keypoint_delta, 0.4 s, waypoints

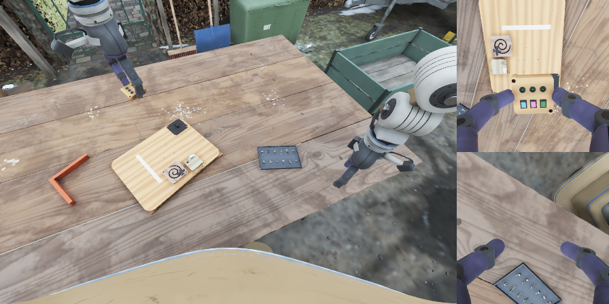R 324 489 244, 0 100 0, -64 0 -77, 61, tips 0 -39 146, 0 39 147. L -232 305 382, 0 100 0, -73 0 68, 39, tips 0 28 146, 0 -27 146. Base. Head 0 57. Camera 605, 0 84 54, 100 0 0

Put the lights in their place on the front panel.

R500500500503500504497500497t500500499i500500500 L501659497511500491489501511t500487496i500519495 B500500500
